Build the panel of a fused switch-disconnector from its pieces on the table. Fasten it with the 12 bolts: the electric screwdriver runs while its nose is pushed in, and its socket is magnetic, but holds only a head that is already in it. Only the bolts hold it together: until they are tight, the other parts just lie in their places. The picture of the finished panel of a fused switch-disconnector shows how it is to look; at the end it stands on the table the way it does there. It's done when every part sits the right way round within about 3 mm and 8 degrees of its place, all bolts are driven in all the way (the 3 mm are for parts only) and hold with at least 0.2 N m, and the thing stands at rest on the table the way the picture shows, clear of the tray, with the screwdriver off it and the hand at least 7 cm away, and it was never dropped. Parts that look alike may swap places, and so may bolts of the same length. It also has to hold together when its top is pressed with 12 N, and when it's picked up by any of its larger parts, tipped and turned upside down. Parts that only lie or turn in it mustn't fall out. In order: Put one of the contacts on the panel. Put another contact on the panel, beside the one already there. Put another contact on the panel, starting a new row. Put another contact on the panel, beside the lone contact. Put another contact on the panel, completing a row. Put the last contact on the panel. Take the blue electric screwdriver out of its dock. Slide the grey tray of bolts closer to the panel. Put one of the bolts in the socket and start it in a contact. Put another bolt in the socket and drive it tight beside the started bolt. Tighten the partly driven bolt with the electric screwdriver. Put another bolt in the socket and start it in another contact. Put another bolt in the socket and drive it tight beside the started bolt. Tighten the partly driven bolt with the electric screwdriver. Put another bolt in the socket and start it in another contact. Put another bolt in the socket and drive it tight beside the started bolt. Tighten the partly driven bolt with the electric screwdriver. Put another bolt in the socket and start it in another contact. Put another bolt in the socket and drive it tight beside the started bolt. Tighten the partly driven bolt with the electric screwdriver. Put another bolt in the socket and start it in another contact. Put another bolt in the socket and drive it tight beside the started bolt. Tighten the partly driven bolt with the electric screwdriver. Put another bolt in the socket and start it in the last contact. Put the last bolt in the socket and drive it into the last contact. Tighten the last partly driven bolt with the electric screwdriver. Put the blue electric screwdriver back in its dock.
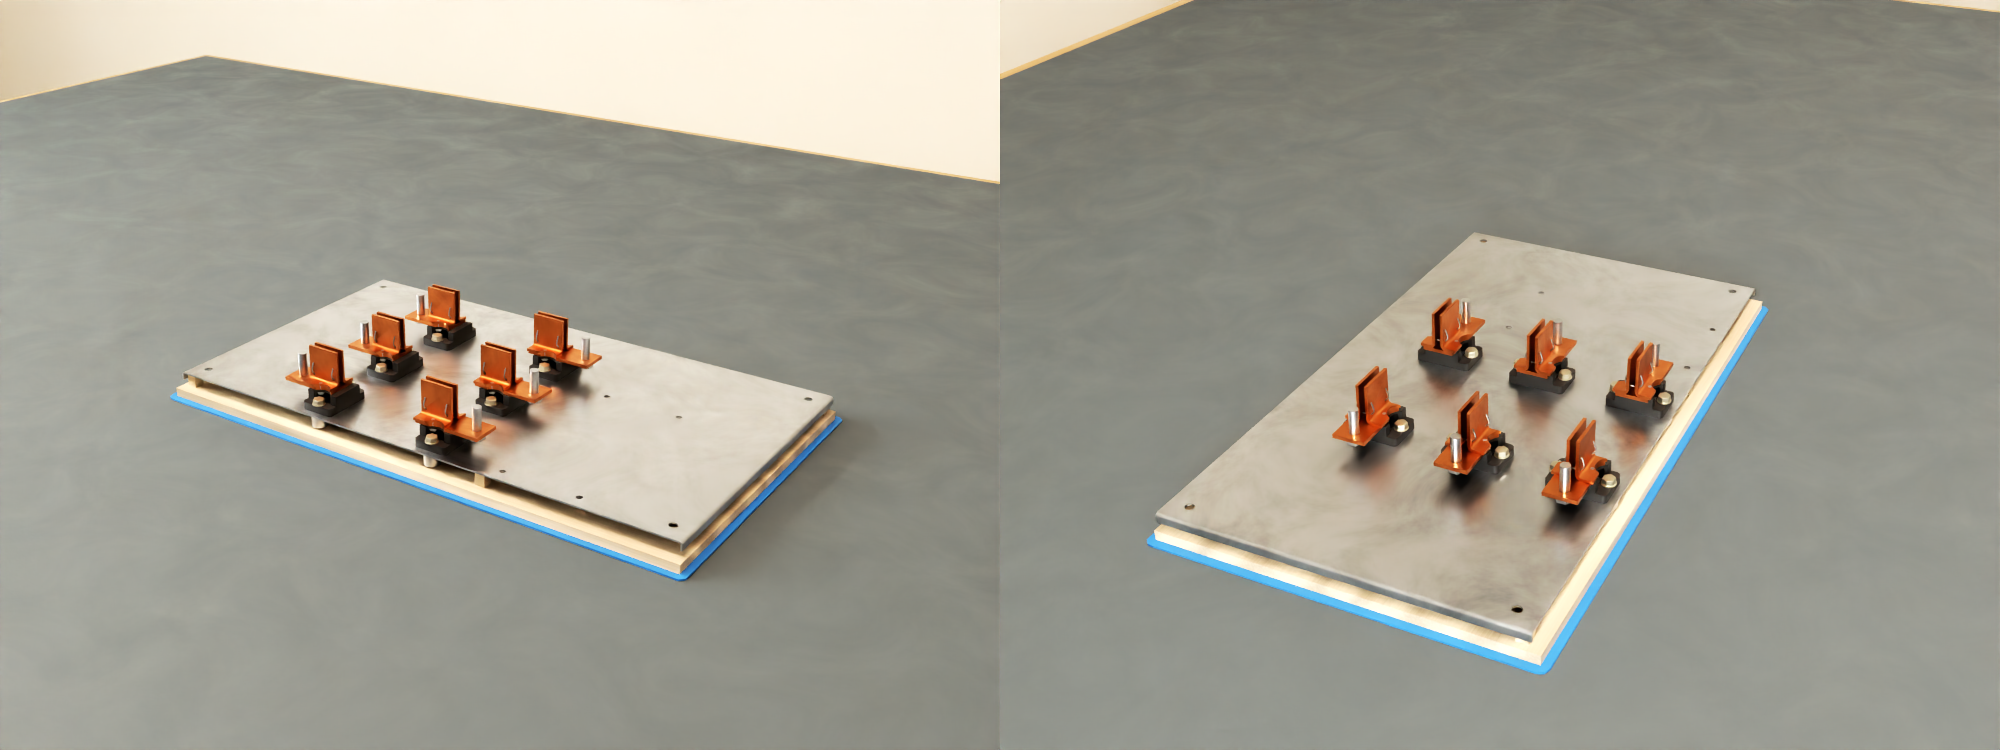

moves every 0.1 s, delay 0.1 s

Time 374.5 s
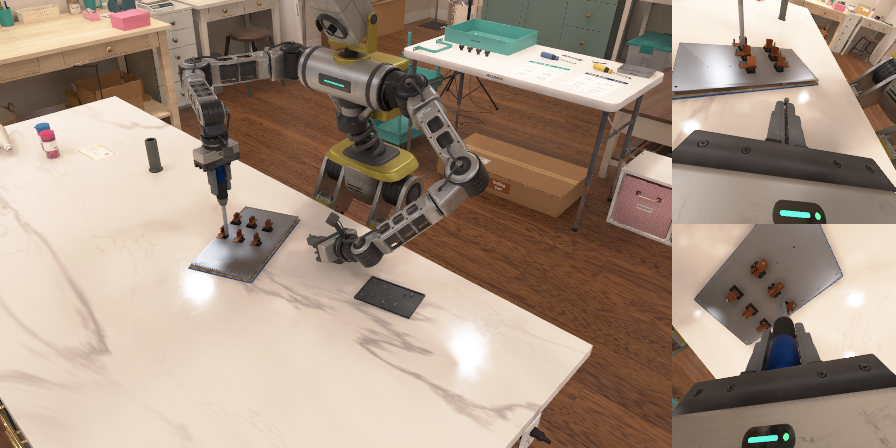C533 R425691583500600499429500429031e401635652 L484717564436533569573500568002e575656540

R500504500
R500504500
R500504500
hold
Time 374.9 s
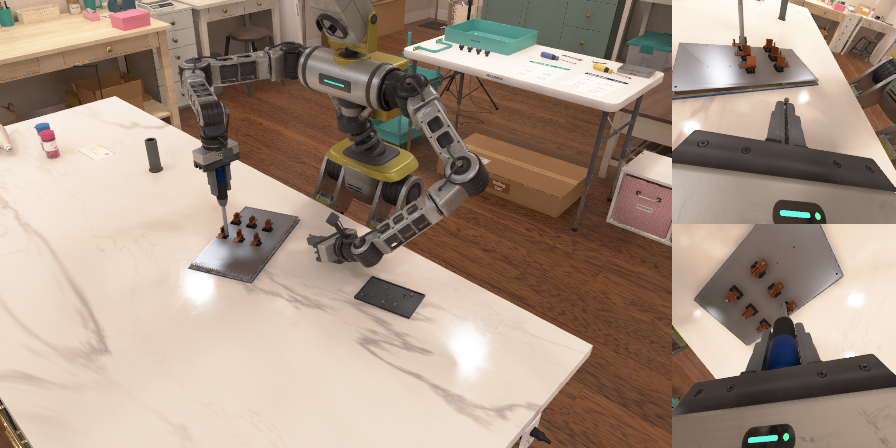C533 R425691583501600499429500429031e401636652 L484717564436533569573500568002e575656540

R500504500
R500504501
hold
R500503500
